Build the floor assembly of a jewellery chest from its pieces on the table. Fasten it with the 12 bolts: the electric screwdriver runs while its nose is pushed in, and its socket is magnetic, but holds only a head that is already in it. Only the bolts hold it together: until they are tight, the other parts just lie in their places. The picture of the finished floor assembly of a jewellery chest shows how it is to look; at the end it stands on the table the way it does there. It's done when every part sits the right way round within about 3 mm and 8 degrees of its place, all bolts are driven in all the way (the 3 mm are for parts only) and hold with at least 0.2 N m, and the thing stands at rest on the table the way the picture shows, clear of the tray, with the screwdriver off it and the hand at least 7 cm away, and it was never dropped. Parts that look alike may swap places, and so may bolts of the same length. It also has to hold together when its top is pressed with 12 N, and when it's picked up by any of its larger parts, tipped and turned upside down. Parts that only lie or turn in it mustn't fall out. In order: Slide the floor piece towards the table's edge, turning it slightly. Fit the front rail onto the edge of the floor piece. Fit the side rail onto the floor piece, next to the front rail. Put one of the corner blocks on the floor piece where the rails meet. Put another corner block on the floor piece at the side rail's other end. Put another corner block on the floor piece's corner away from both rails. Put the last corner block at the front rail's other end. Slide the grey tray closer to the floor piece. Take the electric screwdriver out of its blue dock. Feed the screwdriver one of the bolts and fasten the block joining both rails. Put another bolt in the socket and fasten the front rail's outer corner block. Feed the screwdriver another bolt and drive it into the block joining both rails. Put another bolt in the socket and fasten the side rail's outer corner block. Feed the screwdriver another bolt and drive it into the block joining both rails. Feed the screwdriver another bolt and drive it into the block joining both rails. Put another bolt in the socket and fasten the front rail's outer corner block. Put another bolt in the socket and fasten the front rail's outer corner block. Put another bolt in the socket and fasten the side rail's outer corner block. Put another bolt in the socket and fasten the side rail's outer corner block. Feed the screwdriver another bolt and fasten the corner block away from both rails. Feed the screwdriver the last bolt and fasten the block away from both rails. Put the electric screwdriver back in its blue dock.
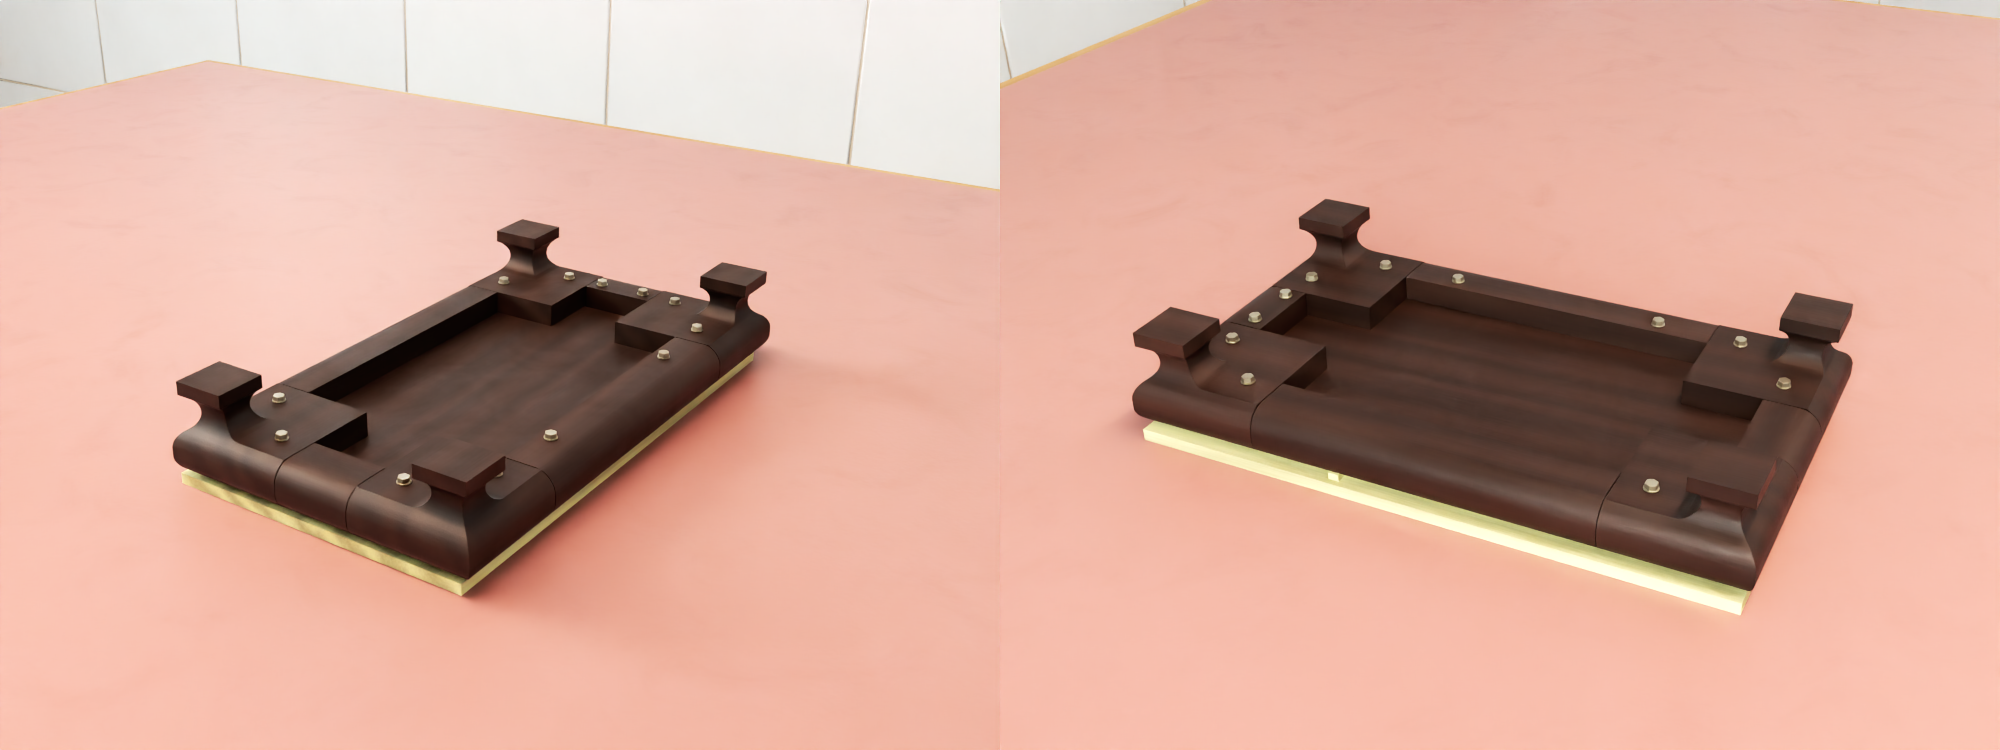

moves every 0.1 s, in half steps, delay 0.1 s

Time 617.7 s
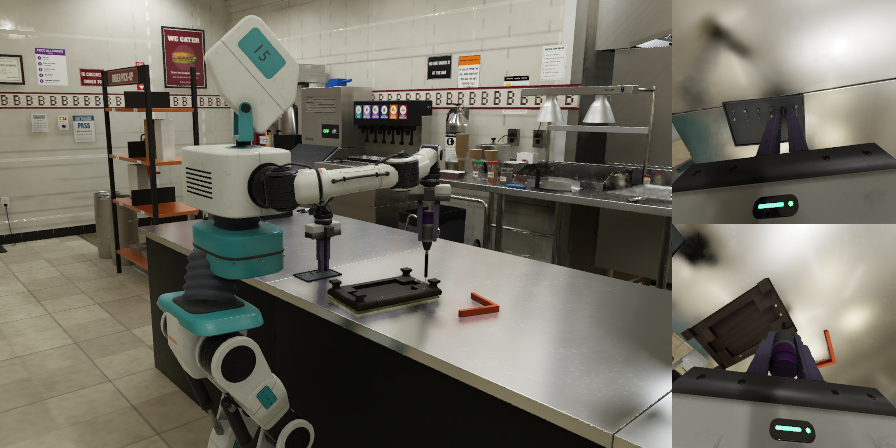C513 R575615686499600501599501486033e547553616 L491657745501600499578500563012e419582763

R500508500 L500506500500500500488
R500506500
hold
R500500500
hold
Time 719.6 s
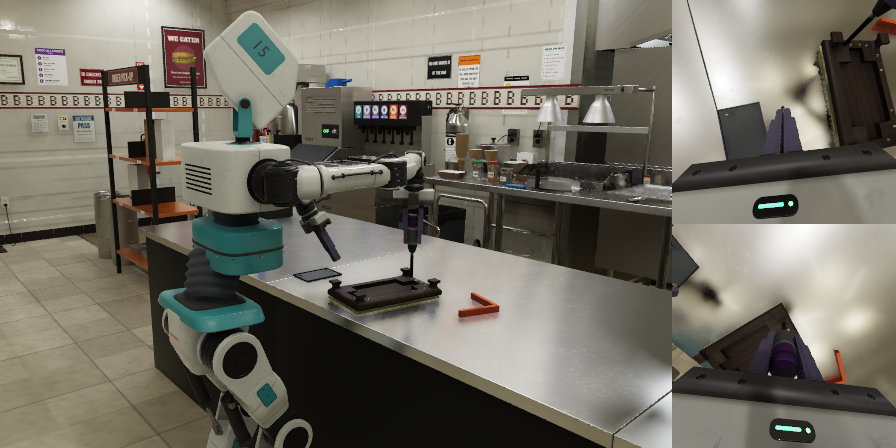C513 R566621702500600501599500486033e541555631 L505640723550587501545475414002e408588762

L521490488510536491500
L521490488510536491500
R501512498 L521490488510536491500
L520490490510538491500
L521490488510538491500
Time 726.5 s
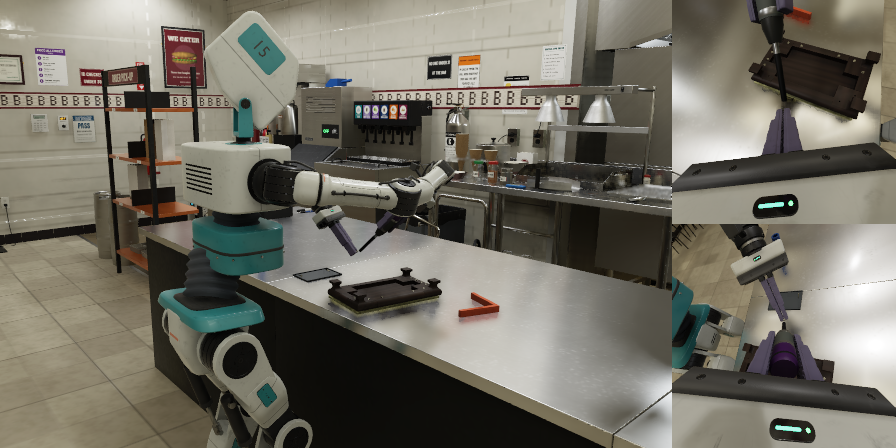C513 R542608701437571533572537558033e547569614 L519633714556578471454500411002e412582764

R500498500
hold
hold
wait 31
R499498504492508504500
R494496511481520510500
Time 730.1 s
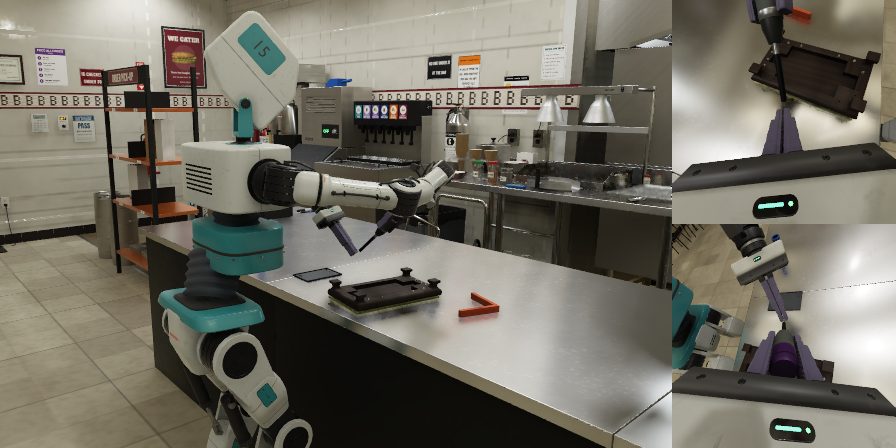C513 R542609701437570533572537559033e547569614 L519633714556578471454500411002e412582764

R492494512471532515500
R494498506464542519500 L500498500
R495500502459548521500
R498500499459548521500
R498498499459548521500
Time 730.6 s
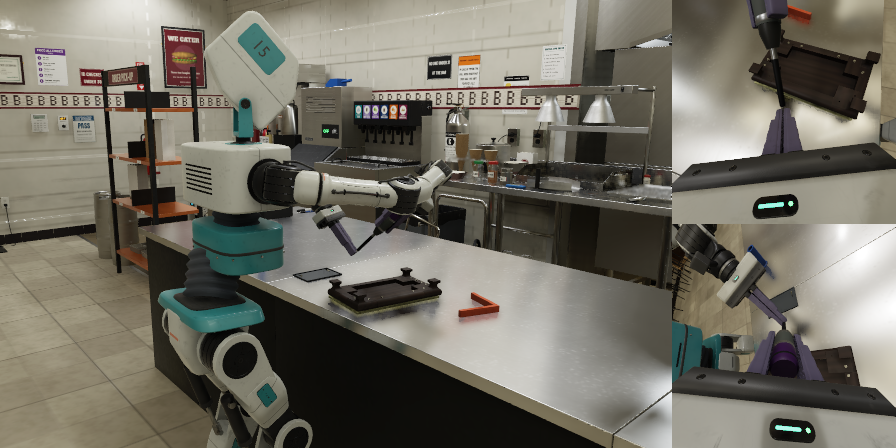C513 R540608703437570533578560520033e547568615 L519633714556578471454500411002e412582764

R498498499458548523500
R500498500459546521500
R499500502461544520500
R499500502464540519500
R498500499469536517500
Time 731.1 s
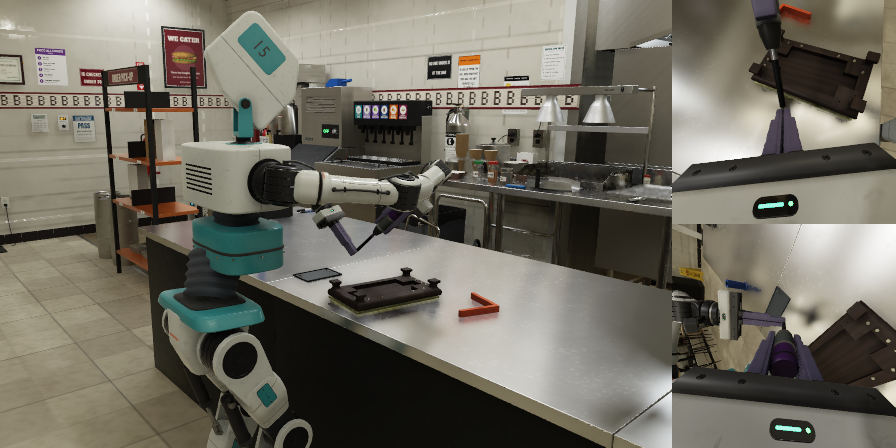C513 R539608703438571533560571462033e547566615 L519633715556578471454500411002e412582764

R497500501485518507500
R497500501510490495500
R497502501528468487500
R498502499536460483500
R497502501536458481500
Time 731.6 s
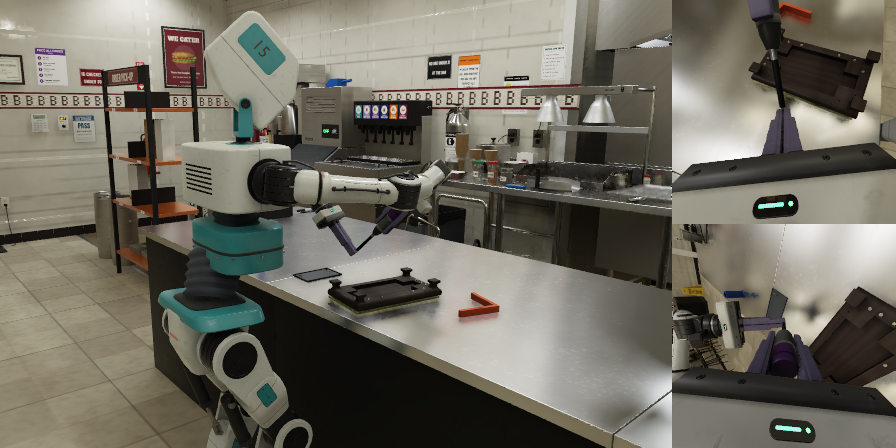C513 R539608703438571533556570456033e547566615 L519633715555578471454500411002e412582764

R497500501536458481500
R497500501538458482500
R497502501539456480500
R498502499539456480500
R498500499536458481500
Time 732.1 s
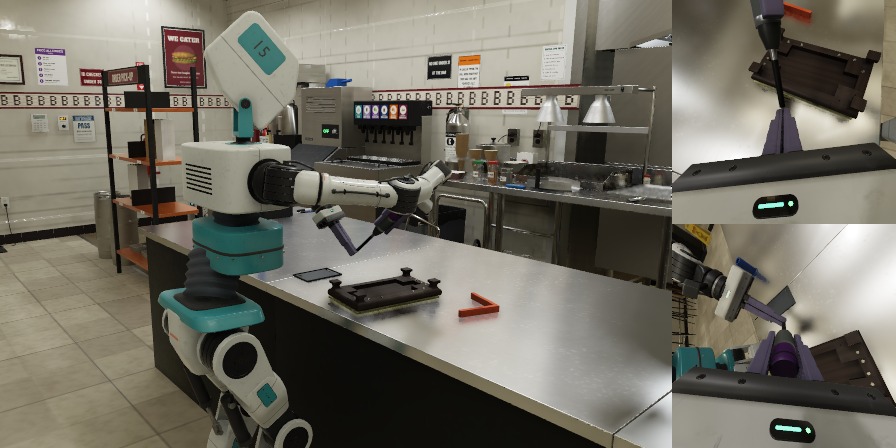C513 R539609703438571533576564508033e547568615 L519633715555578471454500411002e412582764

R498500499536458481500
R497500501536460481500
R496502501534462482500
R497502501533462484500
R497502501526470488500
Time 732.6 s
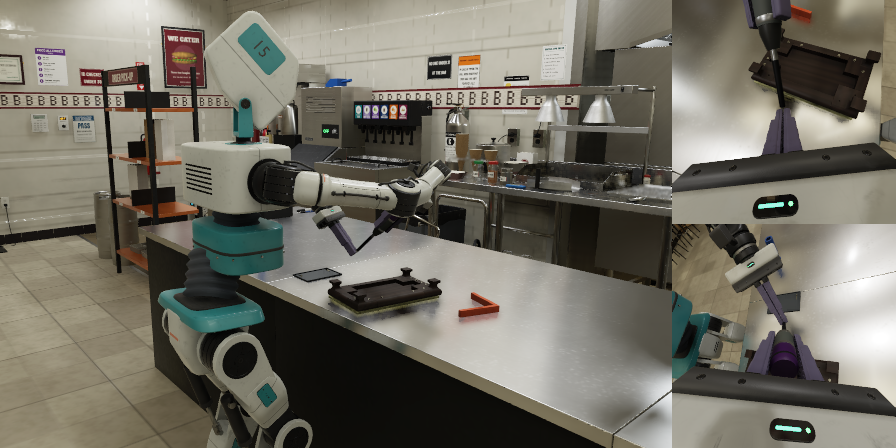C513 R539609703438571533574539555033e547570615 L519633715555578471454500411002e412582764

hold
hold
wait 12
R497498501
R501496498
R504494495497504503500
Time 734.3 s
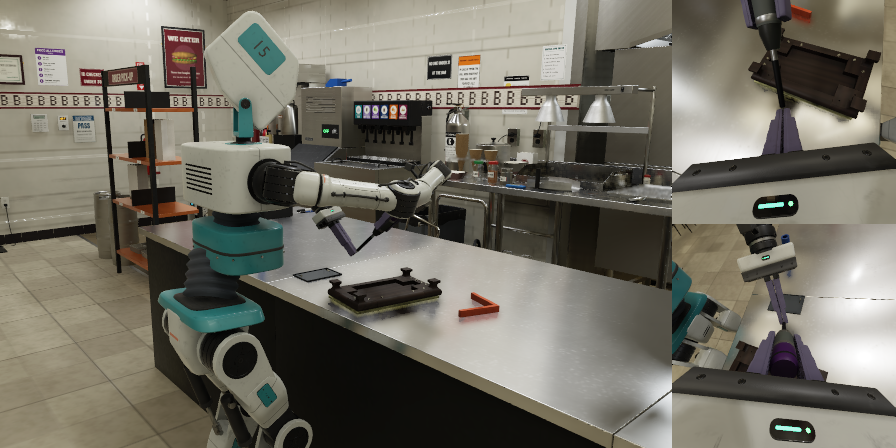C513 R540609703437571533567528568033e547570615 L519633715555578471454500411002e412582764

R509496493492510506500
R510498491489512507500
R507496492490512505500
R505498493492510504500
R503498497 L498502499
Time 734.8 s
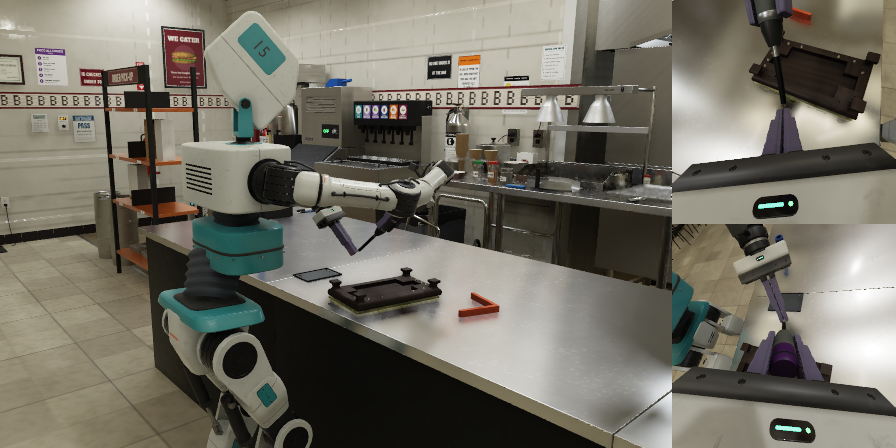C513 R541608702437570533571535561033e547570614 L519633714556578471454500411002e412582764

hold
hold
hold
hold
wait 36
R497496503492508504500
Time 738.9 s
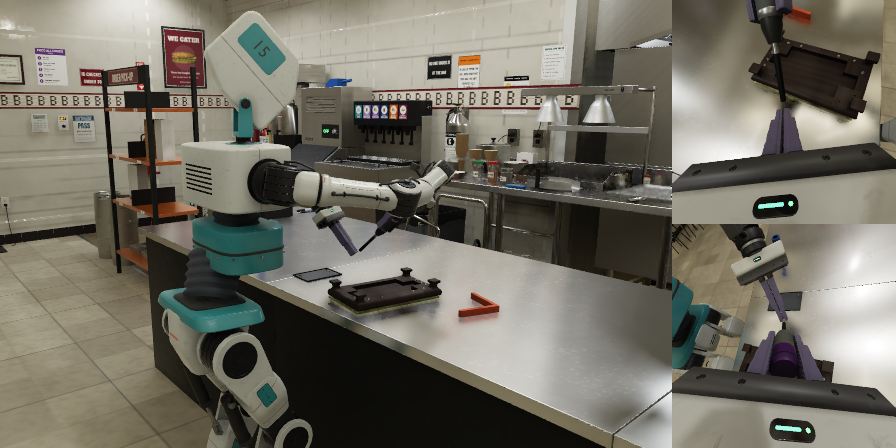C513 R542608701437570533572537559033e547570614 L519633714556578471454500411002e412582764

R492494510480522510500
R492496510469534517500
R494500506463544521500
R497500503459548521500 L500498500
R498500499459548521500
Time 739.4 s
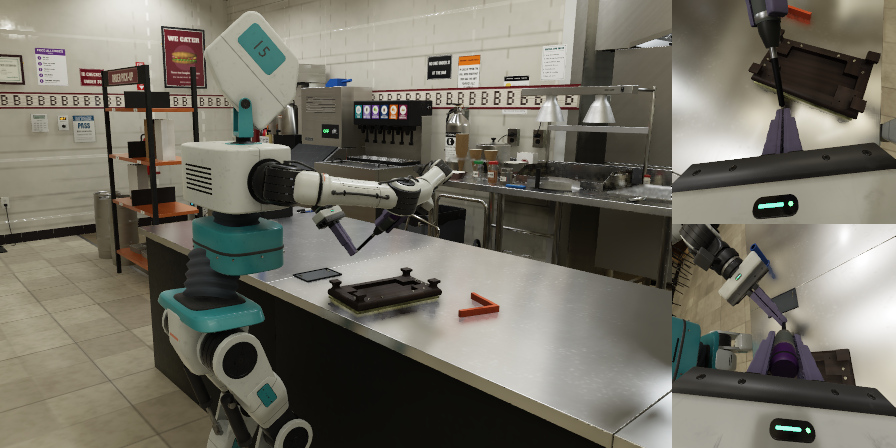C513 R540608703437570533578558524033e547569615 L519633714556578471454500411002e412582764

R497500501459548521500e503486497
R500500500458548523500
R500500500459548521500
R498500499461544520500
R498498499466540518500 L500500500
